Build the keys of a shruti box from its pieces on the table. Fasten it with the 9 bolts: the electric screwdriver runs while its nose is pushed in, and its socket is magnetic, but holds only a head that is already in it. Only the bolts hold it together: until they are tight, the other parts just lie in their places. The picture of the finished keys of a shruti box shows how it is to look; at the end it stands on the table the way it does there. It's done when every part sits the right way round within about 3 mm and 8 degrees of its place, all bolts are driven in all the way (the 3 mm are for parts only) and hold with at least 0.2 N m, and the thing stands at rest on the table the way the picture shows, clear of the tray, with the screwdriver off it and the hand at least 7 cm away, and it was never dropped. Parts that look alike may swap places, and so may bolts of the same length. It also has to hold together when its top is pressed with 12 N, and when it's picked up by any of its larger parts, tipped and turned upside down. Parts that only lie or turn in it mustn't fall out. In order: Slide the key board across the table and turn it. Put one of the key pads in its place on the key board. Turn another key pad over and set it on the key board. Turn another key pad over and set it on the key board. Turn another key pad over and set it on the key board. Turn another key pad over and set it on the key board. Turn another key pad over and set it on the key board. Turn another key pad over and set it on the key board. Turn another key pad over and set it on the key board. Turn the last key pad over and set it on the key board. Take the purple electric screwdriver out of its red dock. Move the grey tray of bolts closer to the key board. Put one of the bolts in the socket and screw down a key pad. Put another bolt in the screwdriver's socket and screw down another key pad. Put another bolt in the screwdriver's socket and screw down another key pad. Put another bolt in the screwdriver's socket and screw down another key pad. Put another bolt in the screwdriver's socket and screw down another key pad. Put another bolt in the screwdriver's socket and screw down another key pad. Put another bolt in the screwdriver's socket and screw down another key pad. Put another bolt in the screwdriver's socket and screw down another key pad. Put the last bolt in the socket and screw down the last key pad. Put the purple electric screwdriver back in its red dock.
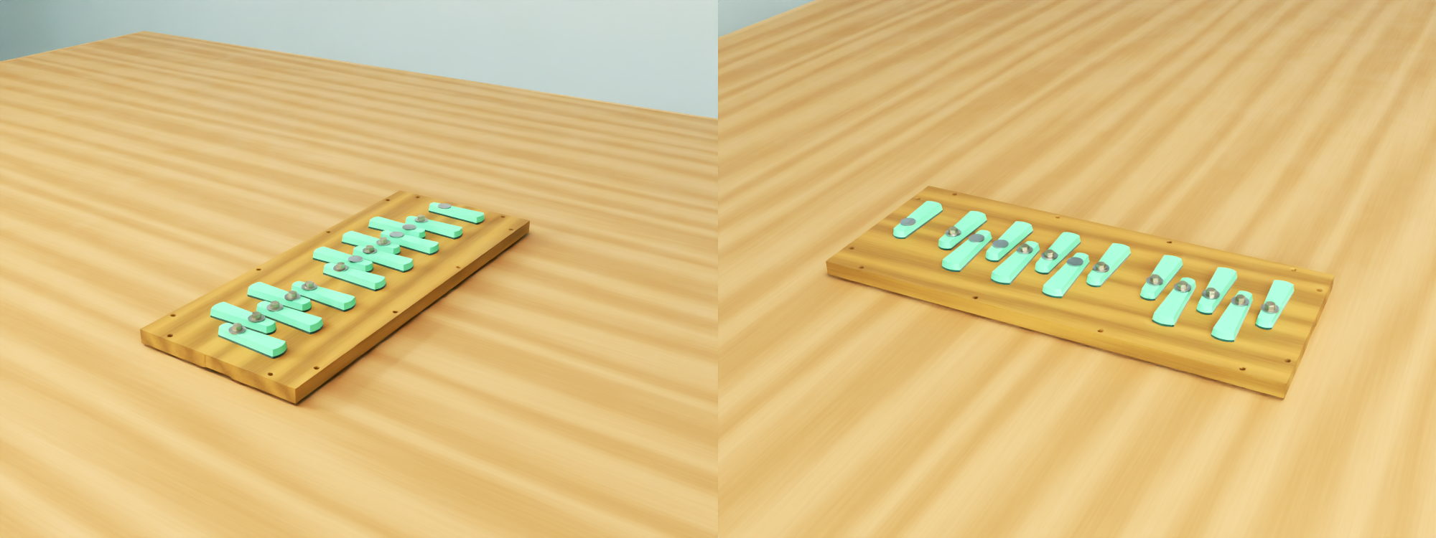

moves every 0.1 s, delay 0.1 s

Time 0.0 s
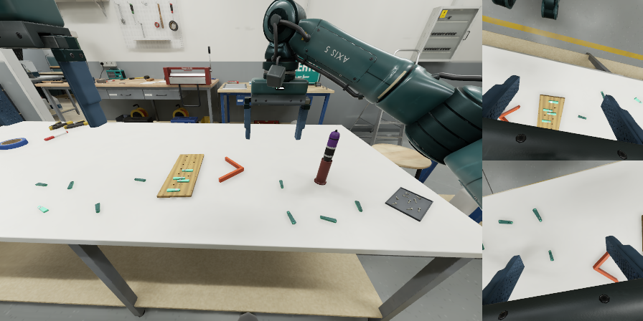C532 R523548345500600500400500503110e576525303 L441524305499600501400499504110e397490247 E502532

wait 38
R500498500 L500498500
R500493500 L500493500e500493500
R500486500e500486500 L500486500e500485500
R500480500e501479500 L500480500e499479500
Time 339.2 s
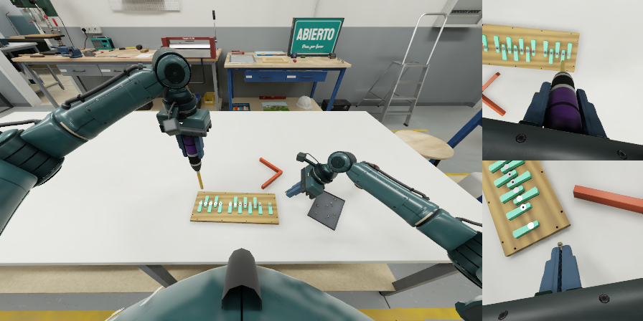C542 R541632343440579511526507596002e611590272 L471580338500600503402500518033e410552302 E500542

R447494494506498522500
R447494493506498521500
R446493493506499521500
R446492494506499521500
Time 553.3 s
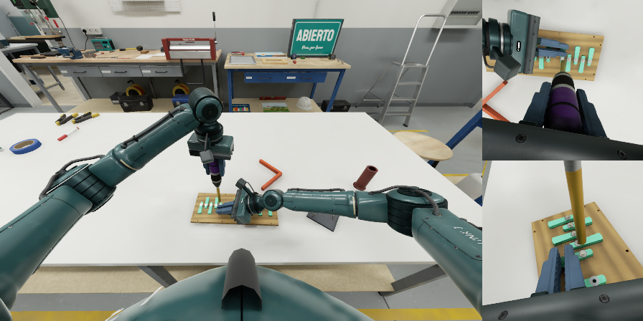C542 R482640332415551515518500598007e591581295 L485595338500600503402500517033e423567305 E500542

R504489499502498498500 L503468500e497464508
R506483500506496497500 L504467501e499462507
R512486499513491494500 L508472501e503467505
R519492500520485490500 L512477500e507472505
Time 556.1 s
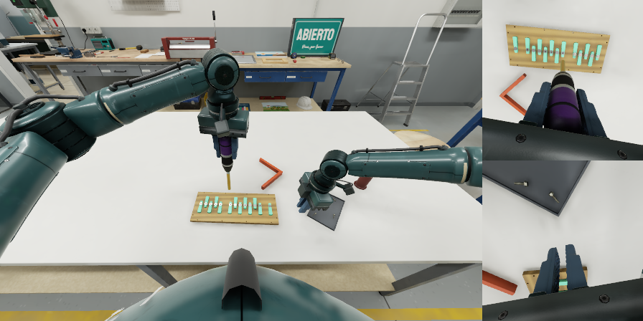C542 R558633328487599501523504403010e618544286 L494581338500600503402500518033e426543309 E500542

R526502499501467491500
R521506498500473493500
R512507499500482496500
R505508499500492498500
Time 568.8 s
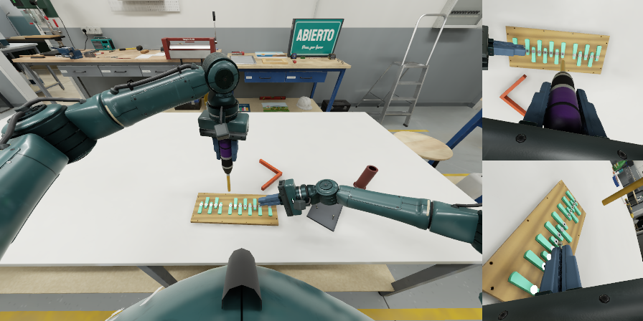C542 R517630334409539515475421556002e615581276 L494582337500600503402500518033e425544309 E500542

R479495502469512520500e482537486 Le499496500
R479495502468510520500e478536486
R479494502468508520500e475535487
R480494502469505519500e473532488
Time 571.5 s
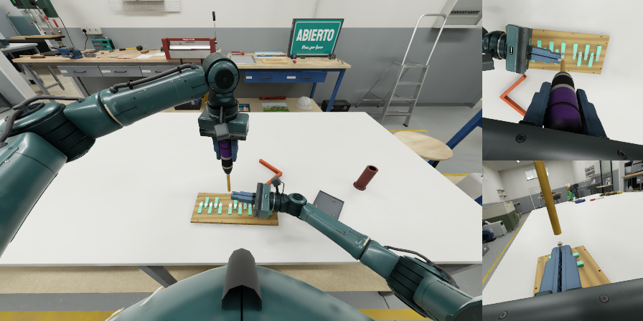C542 R495625337402500517517500598002e592607269 L494582337500600503402500518033e425543309 E500542

R496496500
R497496500
R498497500
R499497500
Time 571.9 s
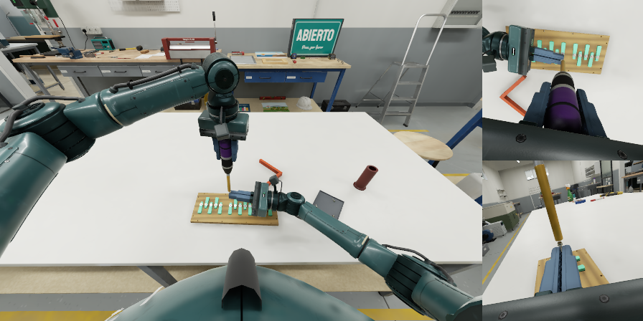C542 R493624338402500517517500598002e592606270 L494582337500600503402500518033e425543309 E500542

R499497500
R499498499
R498499500
R497499500
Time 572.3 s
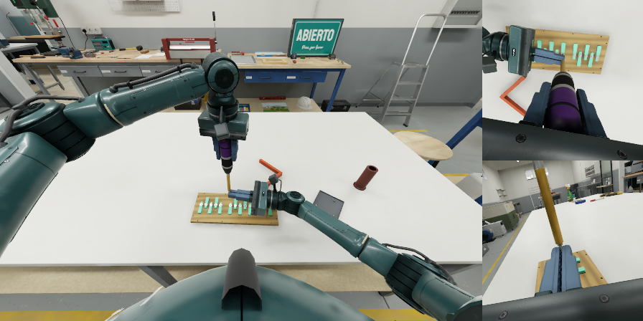C542 R493623338402500517517500598002e592606270 L494582337500600502402500518033e425543309 E500542

R497499500500500499500
R499499500499500493500
R502499500498500488500
R503499500498500491500
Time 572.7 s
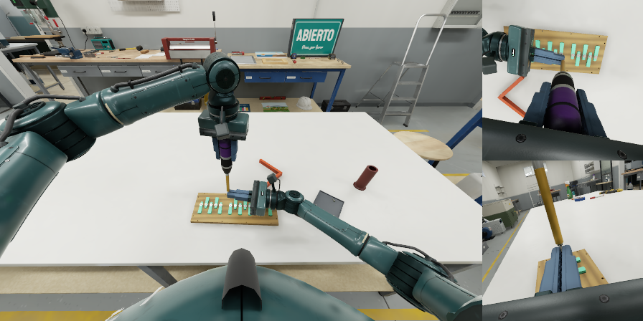C542 R492623338402508518518500598002e595602273 L494582337499600503402498518033e426543309 E500542

R502499499499500496500 L501500500500505498500
R501499499500500498500 L501500500500523499500
R500499500 L501500500500540500500
L502500499500548500500
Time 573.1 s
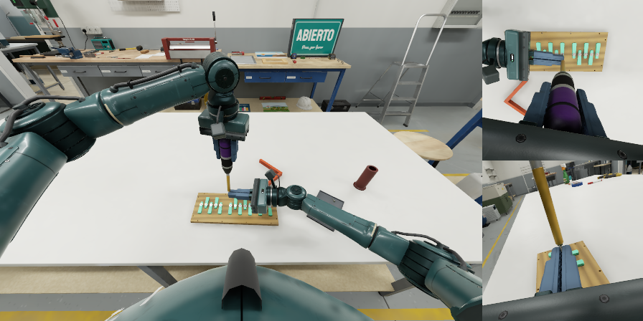C542 R493623338403516518518500598002e598599275 L494582337500600502413499549033e426543309 E500542

L501500499500549500500
L501500499500549500500e499498500
R500499500e498502499 L501500499500540500500
L500499500500504499500
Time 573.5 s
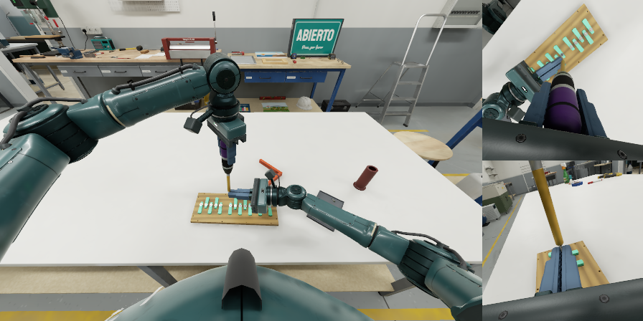C542 R493624338403515517518499598001e597600274 L494583337500600502460498591033e426545309 E500542

R500500500 L500499500500468499500e499499500
Re500500501 L499498501500453499500
L499500500500455499500e498499499
Re500502501 L499500500500474499500
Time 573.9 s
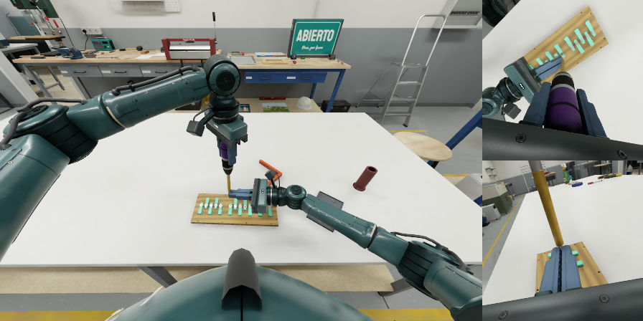C542 R493622338403515517517500598001e598600275 L494582337500600502424498565033e425543309 E500542

L500498500500492500500
hold
hold
hold
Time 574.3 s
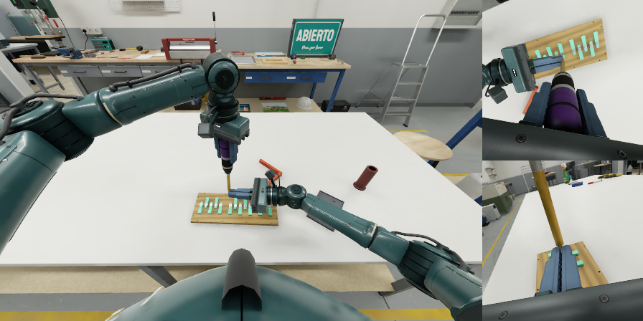C542 R493623338403515517518500598002e597600274 L494582337500600503415499553033e425542309 E500542

hold
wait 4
R500500500500500500514
R500500500500500500507
hold
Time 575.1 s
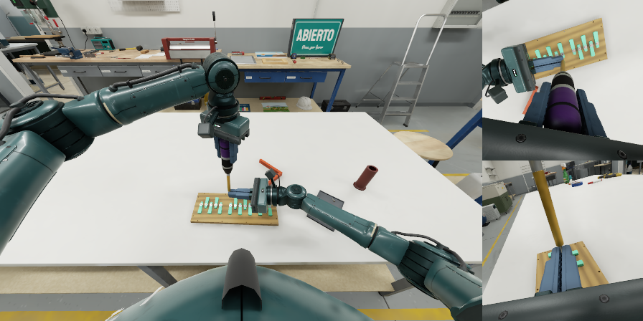C542 R493622338403515518518500598009e597600274 L494582337500600503416499554033e425542309 E500542

hold
R502501499
R505502499
R507505497499499497500
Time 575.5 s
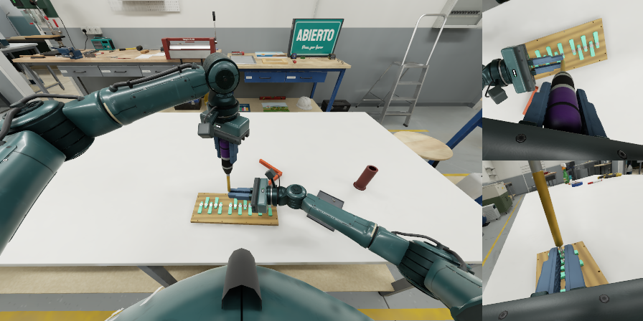C542 R494623338403515518518500598007e598600274 L494582337500600502416499554033e425542309 E500542

R506510494498499492500
R502516491497500486500
R496523489497500481500
R493524489497500480500 L500500500500498500500
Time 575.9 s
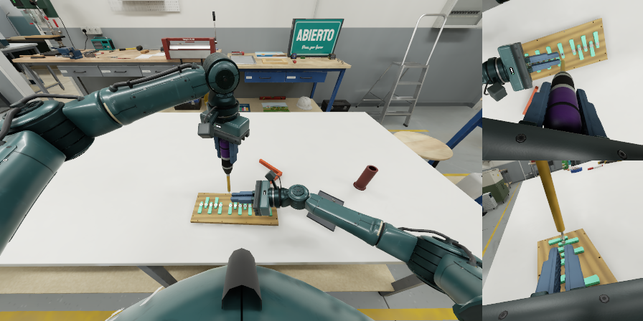C542 R495629335406531516517500599007e602592280 L494582337500600502416499553033e425542309 E500542

R494521491497500483500 L500504500500496500500
R496517494498500489500 L500510500500492500500
R497513497499500494500e494488513 L499517500500486500500
R498509499 L499522500500483499500
